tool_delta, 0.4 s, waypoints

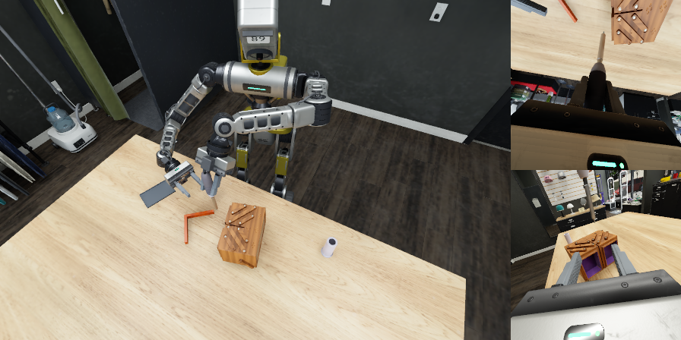R -265 792 544, 71 9 -70, -70 0 -71, 56. L -167 634 435, -30 84 -46, 84 0 -54, 29. Base. Camera 1000, -3 78 62, 100 3 0

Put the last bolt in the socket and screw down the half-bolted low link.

R514511480500500500500 L479574543501500501490 B500500500
